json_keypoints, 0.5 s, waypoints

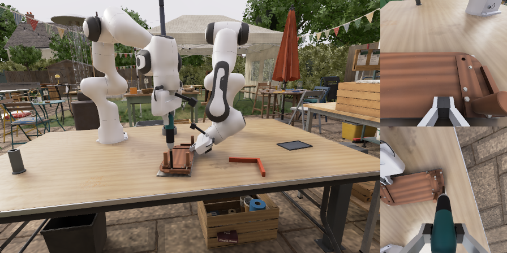R 592 -17 226, 0 1 -100, 92 -40 0, 31. L 395 94 34, -21 -83 -52, -97 24 -1, 0. Camera 1301 -38 380, -96 13 -25, 14 99 -3
{"right": {"points": [591.5, -17.2, 345.7, 568.2, -6.3, 225.7, 615.2, -26.7, 225.7]}, "left": {"points": [419.6, 193.3, 97.4, 385.2, 96.6, 34.4, 404.6, 91.7, 34.5]}}

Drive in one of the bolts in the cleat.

{"right": {"points": [590.5, -18.3, 340.8, 572.0, -9.1, 220.7, 610.2, -25.6, 220.8]}, "left": {"points": [417.9, 193.0, 92.1, 383.4, 96.7, 28.5, 402.9, 91.8, 28.6]}}
